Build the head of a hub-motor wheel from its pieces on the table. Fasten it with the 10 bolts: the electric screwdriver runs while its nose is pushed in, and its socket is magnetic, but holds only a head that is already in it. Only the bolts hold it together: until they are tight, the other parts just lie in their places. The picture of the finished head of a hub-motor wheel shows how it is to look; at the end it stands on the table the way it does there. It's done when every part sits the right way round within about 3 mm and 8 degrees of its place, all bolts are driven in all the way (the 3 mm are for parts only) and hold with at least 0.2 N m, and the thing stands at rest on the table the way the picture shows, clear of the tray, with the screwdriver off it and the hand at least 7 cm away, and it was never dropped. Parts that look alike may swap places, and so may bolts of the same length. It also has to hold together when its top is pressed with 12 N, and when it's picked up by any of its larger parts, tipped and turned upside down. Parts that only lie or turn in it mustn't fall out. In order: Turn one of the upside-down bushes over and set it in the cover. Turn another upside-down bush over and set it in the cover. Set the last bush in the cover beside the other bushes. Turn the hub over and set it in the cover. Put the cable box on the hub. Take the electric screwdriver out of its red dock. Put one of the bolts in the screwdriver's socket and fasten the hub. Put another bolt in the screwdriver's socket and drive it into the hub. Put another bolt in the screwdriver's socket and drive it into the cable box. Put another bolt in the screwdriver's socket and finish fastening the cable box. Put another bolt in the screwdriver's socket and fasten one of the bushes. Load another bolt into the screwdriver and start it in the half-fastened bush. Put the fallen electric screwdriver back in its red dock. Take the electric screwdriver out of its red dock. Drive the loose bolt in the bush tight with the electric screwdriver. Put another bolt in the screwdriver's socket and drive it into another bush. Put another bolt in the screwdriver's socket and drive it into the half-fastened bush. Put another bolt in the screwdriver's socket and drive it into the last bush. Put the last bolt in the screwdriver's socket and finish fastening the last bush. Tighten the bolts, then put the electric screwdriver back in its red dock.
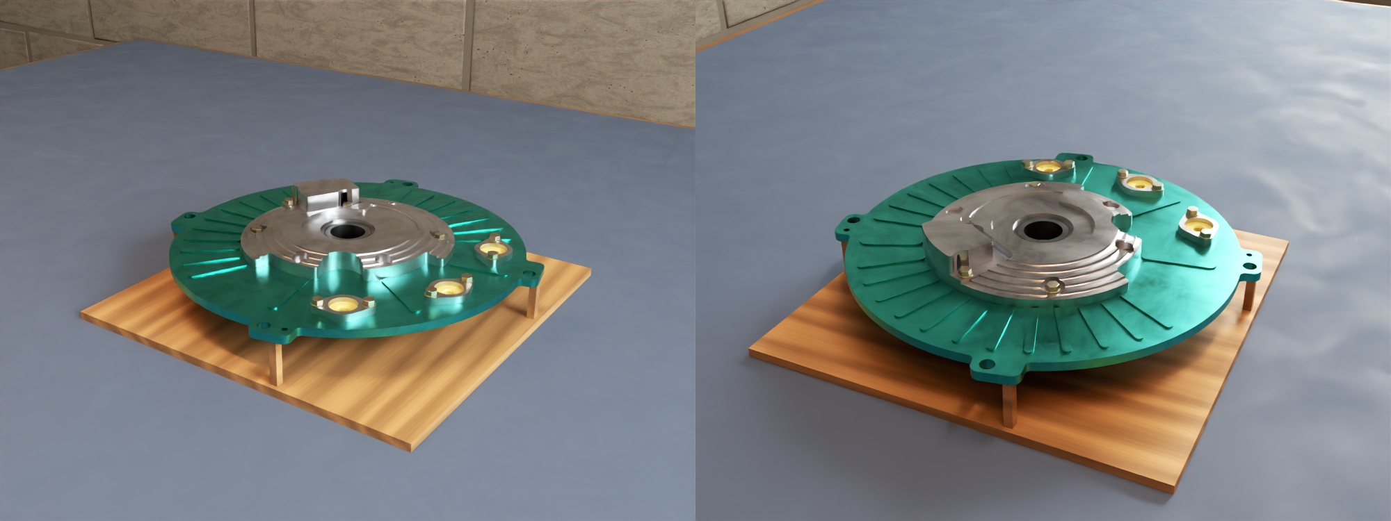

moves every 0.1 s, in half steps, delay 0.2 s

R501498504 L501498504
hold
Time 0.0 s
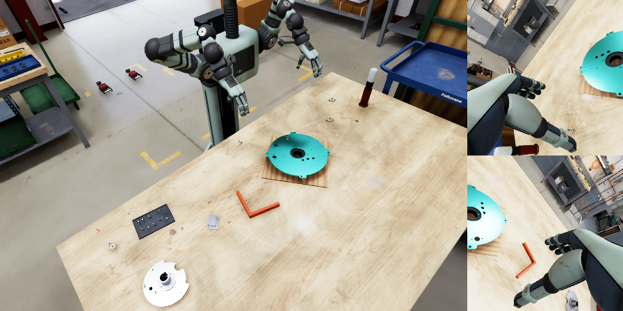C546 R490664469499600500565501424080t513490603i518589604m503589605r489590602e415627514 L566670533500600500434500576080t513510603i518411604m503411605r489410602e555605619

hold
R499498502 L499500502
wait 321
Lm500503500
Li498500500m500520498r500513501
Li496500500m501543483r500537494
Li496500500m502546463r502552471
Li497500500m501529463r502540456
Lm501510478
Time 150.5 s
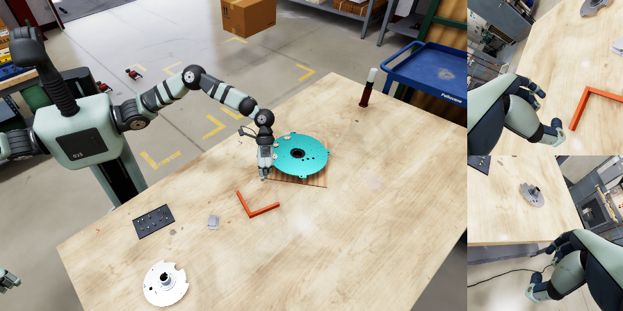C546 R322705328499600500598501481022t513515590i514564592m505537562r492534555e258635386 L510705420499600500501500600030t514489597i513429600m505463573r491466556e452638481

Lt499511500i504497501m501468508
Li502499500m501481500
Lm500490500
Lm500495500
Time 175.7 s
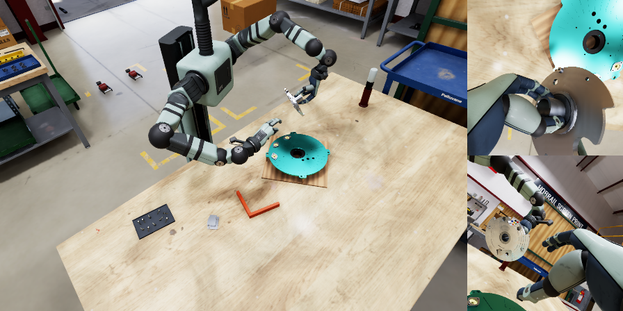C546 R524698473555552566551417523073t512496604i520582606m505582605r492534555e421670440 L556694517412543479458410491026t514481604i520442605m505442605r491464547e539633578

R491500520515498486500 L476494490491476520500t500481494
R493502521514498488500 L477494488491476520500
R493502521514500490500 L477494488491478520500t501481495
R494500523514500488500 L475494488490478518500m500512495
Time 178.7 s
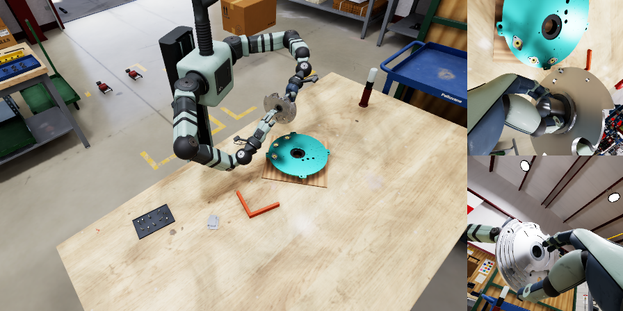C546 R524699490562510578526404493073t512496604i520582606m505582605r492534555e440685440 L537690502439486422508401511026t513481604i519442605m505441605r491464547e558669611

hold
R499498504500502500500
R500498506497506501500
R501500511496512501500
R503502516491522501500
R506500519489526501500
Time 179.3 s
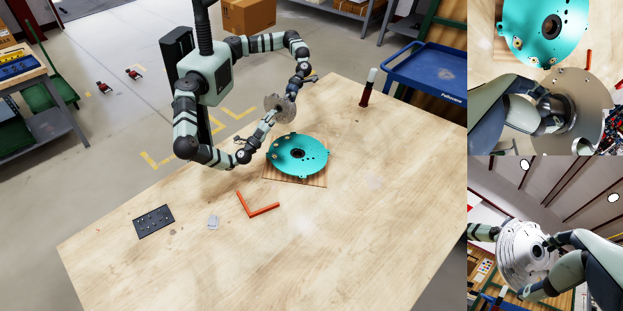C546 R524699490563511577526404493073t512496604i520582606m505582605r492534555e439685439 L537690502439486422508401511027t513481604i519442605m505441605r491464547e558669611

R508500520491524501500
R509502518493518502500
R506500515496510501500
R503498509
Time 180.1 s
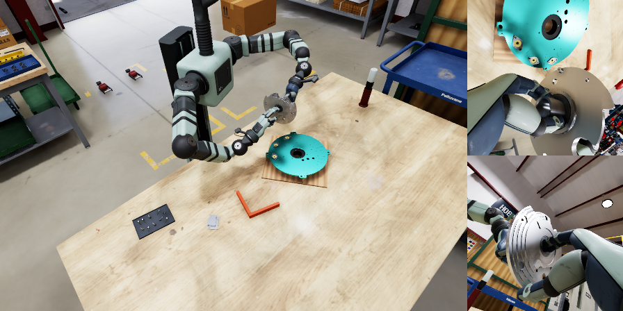C546 R528700495578518560526404495073t512496604i520582606m505582605r492534555e439684439 L537690502439486422508401511027t513481604i519442605m505441605r491464547e558669611

R499498504505480497500
R504500501507468498500
R507500498509464499500
R504500499507470498500
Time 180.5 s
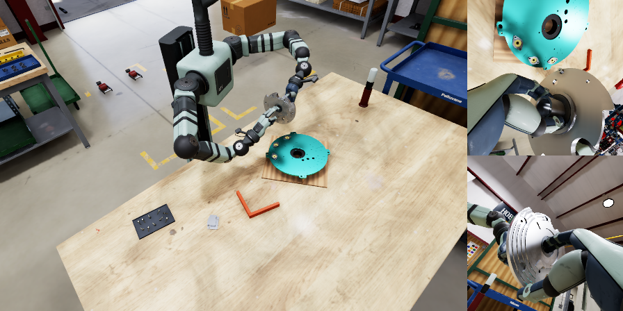C546 R528700496574516565525403495073t512496604i519582606m505582605r492534555e441684439 L537690502439486422508401511027t513481604i519442605m505441605r491464547e558669611

R501500503504484499500
Ri501500499
hold
hold
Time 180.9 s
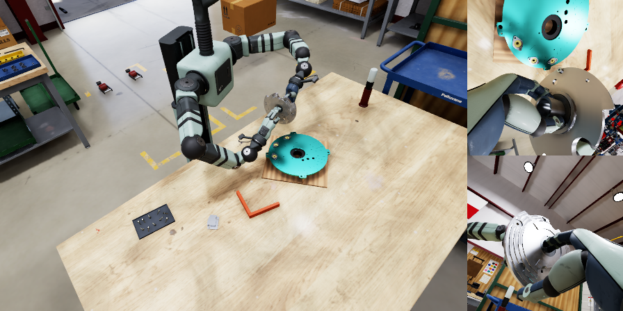C546 R529700496559511580526404495073t512496604i519582606m506582605r492534555e447686440 L537690501439486422508401511027t513481604i519442605m505441605r491464547e558669611

Ri501500500
Rm499500501
Ri501500501 Lt501481495
hold
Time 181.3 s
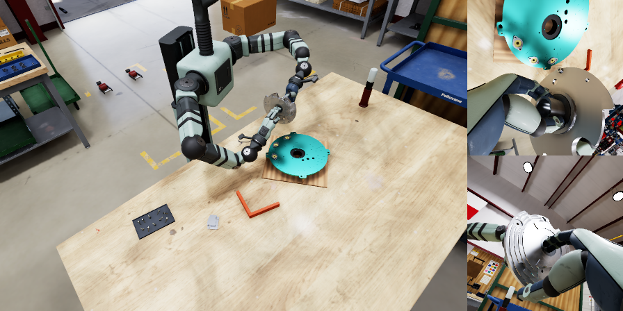C546 R529700496559511580526404494073t512496604i520582605m506582605r492534555e447686441 L537690502439486422508401511027t513481604i519442605m505441605r491464547e558669611

hold
hold
Ri501500500 Li499512497
hold
Rm499499499
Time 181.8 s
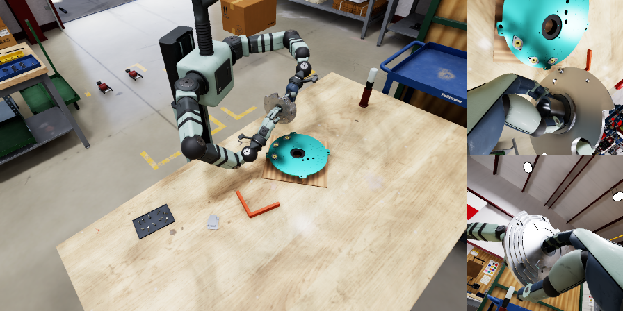C546 R529700496559511580526404494073t512496604i520582606m505582606r492534555e447686440 L537690502439486422508401511027t513481604i519442605m505441605r491464547e558669611

hold
Li498513496
hold
R501498504
R503498509
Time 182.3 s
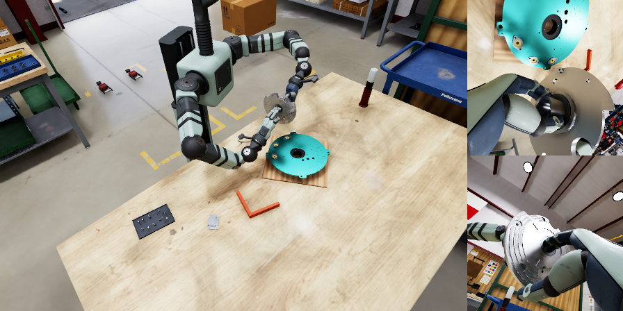C546 R529700496559511580526404494073t512496604i520582606m505582605r492534555e447686440 L537690502439486422508401511026t513481604i520442605m505441605r491464547e558669611

R505498510
R503498509
R502498507
Rm500501501
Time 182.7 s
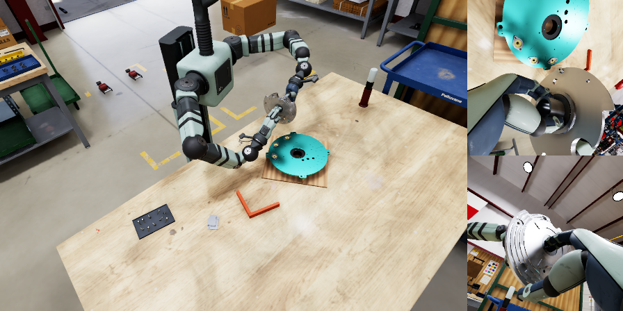C546 R530700497559511580526403494073t512496604i520582605m505581605r492534555e448686441 L537690502439486422508401511026t512481605i520442605m505441605r491464547e558669611

Lt502481495
Rt500504501i500498500m500499501
Rt500507501i500495500m499500500
Rt500506500m500501500
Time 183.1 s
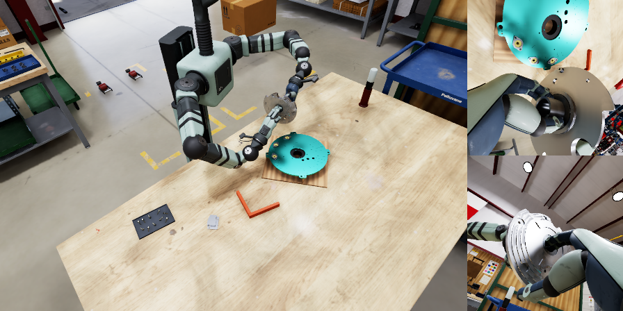C546 R530700497559511580526403494073t512496604i520582605m506581606r492534555e448686441 L537690502439486422508401511026t512481605i520442605m505441605r491464547e558669611

Rt500501500i500495500
Ri500499500m500499500 L497498501
Rt501514501i500493501m499493500r500500499 Lt503481495
Rt502528499i500487501m499487499r500500497
Rt502536496i500483500m499484498
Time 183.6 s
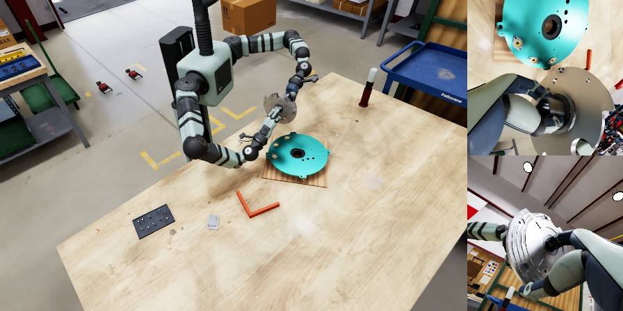C546 R530700497559511580526404494067t512499604i519579605m506580606r492534555e448686441 L537690502439486422508401511026t512481605i520442605m505441605r491464547e558669611

Rm499486498
Rt501535494i500482499m499486498r500500498
Rr500500498 Lt502480494
Rr500500498
Rt502534495r500500498
Rr500500498
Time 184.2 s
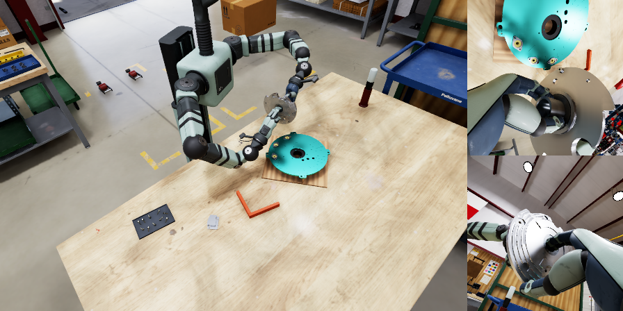C546 R530700497559511580526404494061t512503605i518577605m507576605r492534551e448686441 L537690502439486422508401511026t513481605i520443605m505442605r491464547e558669611

Rr500500498
Ri501482500r500501498
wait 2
Rr500501499 L497498503t502483495i499510497m500510496
Lt501493499i499504499m500504499
Lt500501500i500499500m500500501
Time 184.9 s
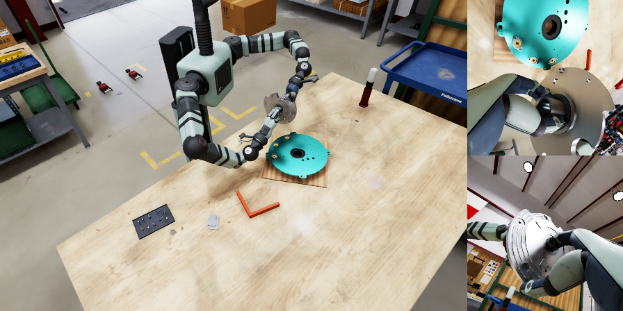C546 R530700497559511580526404494061t512503605i519577605m507576605r492535548e448686441 L537690502439486422508401511026t513481605i520443605m505442605r491464547e558669611

Rm497487499 Lm500499500
Li500499500
Lt500501500m500500499
Rm498487498 Lt500502500i499499500m500498500
Lt500506500i499494500m500494500r500501502
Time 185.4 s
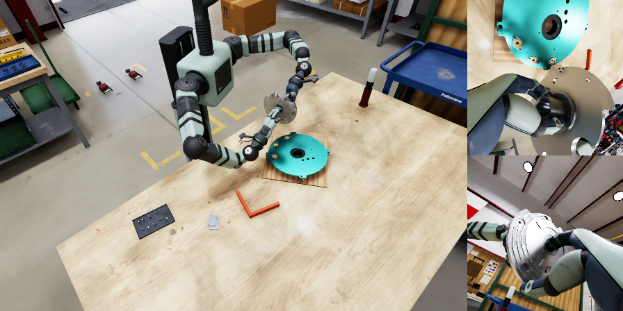C546 R530700497559511580526404494061t512503605i519577605m506576605r492536547e448686441 L537690502439486422508401511031t513483605i520440605m505439605r491464547e558670611

Lt500508500i499490500m500490500r500501504
Lt500509500i500487499m500489500r500501504
Lt500507500i501492500m500493500r500501505
Ri501483500 Li501497500m500497500r500501504
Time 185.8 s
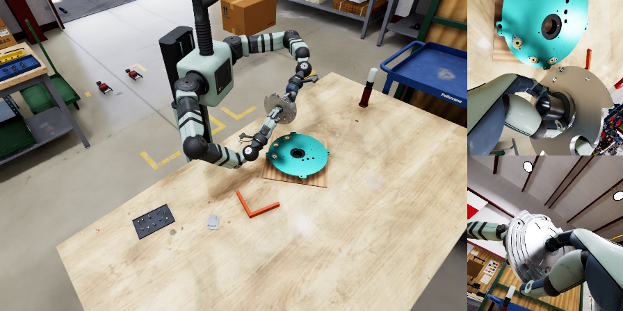C546 R530701497559511580526404494061t512502605i518577605m506575605r492536547e448687441 L537690502439486422509401511048t513490605i519430605m506430605r491465551e558670611

Lr500501503
Lr500500502
hold
R496496499498500499500 L499498504
R496496494496500499500 L500498506
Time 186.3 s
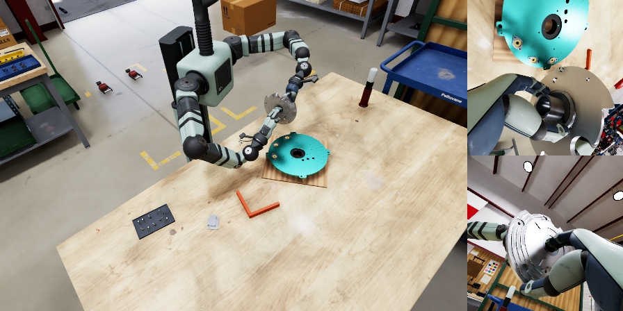C546 R530701497559511580526404494061t512502605i518577606m506575605r492536547e448686441 L537690502439486422509401511055t513495605i520427605m506427605r491466555e558670611

R497496491492500499500 L505500512
R496494486487498500500m497488499 L510500516
R500494481479496501500i502483500 L512500521
R505496478472496501500 L515500524
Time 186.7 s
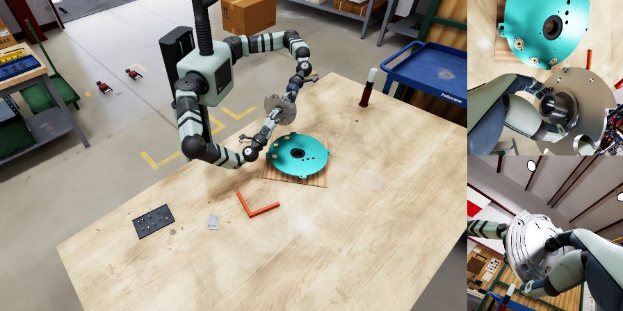C546 R530701495558516580526403500061t512502605i518577606m506575605r492536547e446684440 L538690503439486422509401511055t513495605i520427605m506427605r491466555e558670613

R510496476470496503500 L517502526
R514498475468496502500 L520502528503500499500
R516496478466494501500 L519502527505500497500
R518496478465492503500e504466501 L517502526506500496500
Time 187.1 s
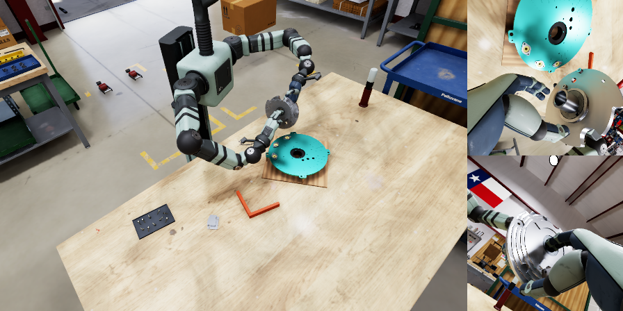C546 R531701490556532577528406520061t512502605i519577606m506576606r492536547e444678439 L542691508439486422509401511055t513495605i520427605m506427605r491466555e558669616

R517496480467492506500 L515502524506500494500e498486506
R516498482467492504500 L514500521509500492500
R518500485467490504500 L513496519511500491500
R520496483467490504500 L513492517512500489500
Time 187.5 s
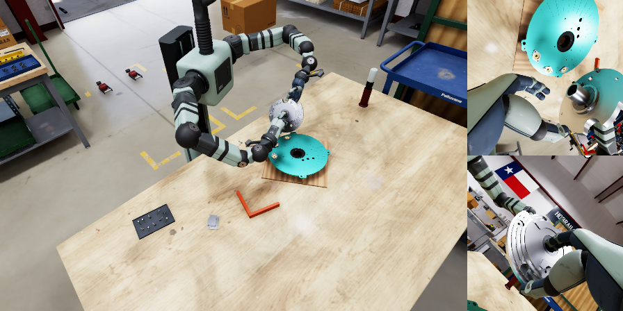C546 R535703484550553569529415545061t512502605i519577606m506576606r492536547e445670439 L546692513439492421505400506055t513495605i520427605m506427605r491466555e557666619

R518498485468488507500 L510494516514500488500
R516498484470488507500 L505494516514500488500
R516500484470488507500 L504496514514502490500
R516504484470488507500 L505496512512502489500
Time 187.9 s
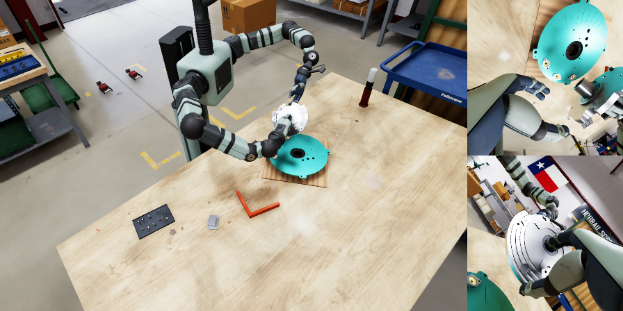C546 R540704480541571557527431567061t512502605i519577606m506576606r492536547e450662441 L549691516439505421497400496055t513495605i520427605m506427605r491466555e557661619

R516504482470486507500 L507494511512500489500
R518502483470484509500m497487498 L506494513514500490500
R518504485472484510500 L505494512514500490500
R518506485474484510500 L506496515512500489500
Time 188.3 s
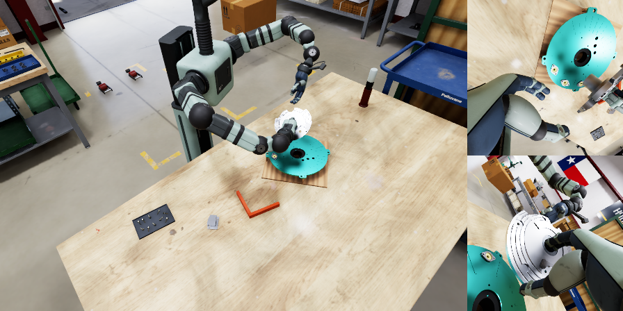C546 R543707475531585542523450584061t512502605i519577606m506576606r492536547e459654445 L551691518439518423489402486055t513495605i520427605m506427605r491466555e556654617

R518510485474484510500 L505494512513500487500
R520512485473484512500 L503494511514500488500
R520514485473484512500 L503494511514500490500
R520516485475484513500 L505494512514500490500
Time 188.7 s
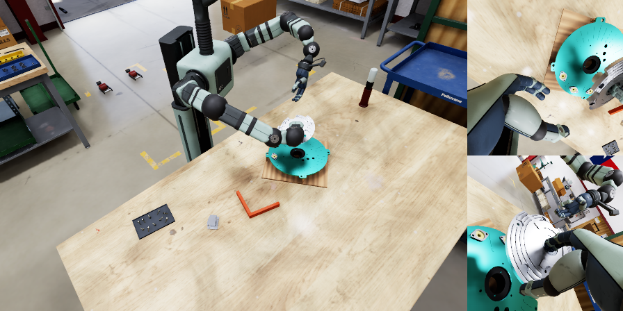C546 R548710471519595526515471595061t512502605i519577606m506576606r492536547e470650451 L552690521441531425480405476055t513495605i520427605m506427605r491466555e554648614

R518522485477482513500 L505494510512500489500
R517528487477484513500 L503496509512500489500
R514530490482488511500t503535495 L501496509511500491500
R511526493487490508500 L499496508508500494500e488478486
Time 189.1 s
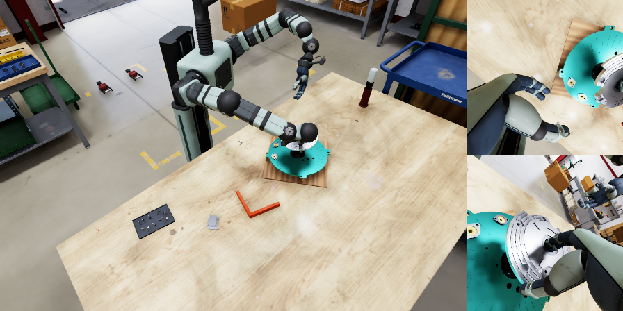C546 R552716466506599508504492600061t512502605i519577606m506576606r492536547e483653459 L554690523444543429473409467055t513495605i520427605m506427605r491466555e552642611

R504520495492492506500 L498496506506500496500
R500512500495496503500
R497504501497498501500 L497498503501500498500
hold
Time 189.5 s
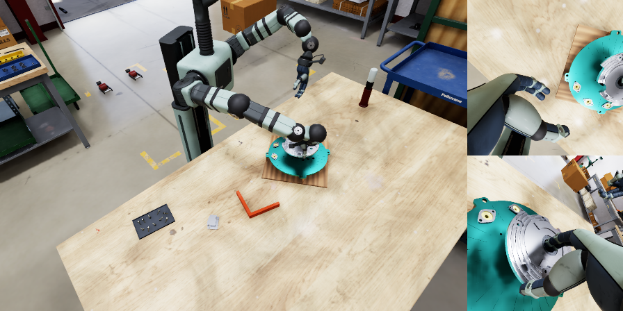C546 R555723463500600498497502600061t512502605i519577606m506576606r492536547e491661466 L555690524446549431470413461055t513495605i520427605m506427605r491466555e549638609

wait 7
Rm497486498
hold
hold
hold
hold
Ri503483500
hold
hold
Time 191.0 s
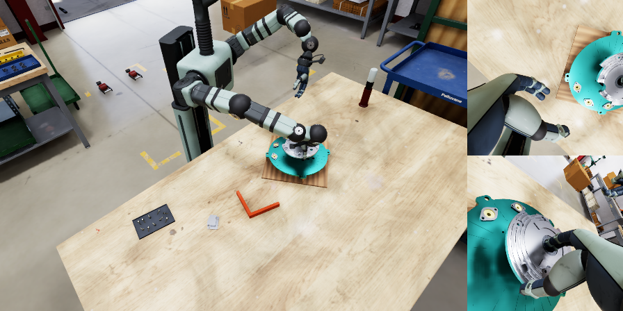C546 R555723463499600498496502600061t512502605i519577606m506576606r492536547e492662466 L555690524446549431469413461055t513495605i520427605m506427605r491466555e549638609

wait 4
Rt504535495
Rm496486498
hold
hold
